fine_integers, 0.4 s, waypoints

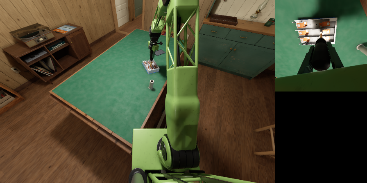R 912 43 168, 0 -1 -100, -86 -50 0, 37. Base. Head 0 54. Camera 13 195 773, 59 0 -81, 0 -100 0
91182,4270,16753,27181,-15600,156,3665,0,0,0,-10,9440

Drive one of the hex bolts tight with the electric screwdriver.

91073,4288,15901,27210,-15584,133,49,13,-9,0,-8,9442
